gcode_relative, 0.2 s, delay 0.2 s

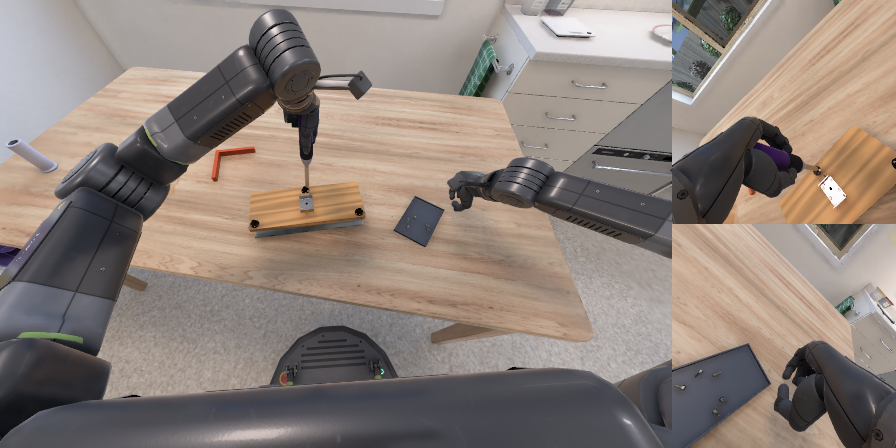R 471 -353 57, 0 1 -100, 99 -12 0, 1, tips 17 36 106, 18 59 108, 7 44 74, -10 40 66, -21 39 60. L 536 31 222, -4 11 -99, -99 13 6, 22, tips 15 -28 124, 24 -63 125, 7 -67 125, -11 -43 57, -22 -42 51. Base. Head -3 53. Camera 109 -6 555, 53 -3 -85, -6 -100 0

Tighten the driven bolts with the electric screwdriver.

T1 G91 G1 X0.0 Y0.0 Z0.0 A0.0 B0.0 C0.0 S0.8
T2 G91 G1 X0.0 Y0.0 Z0.0 A0.0 B0.0 C0.0 S7.0
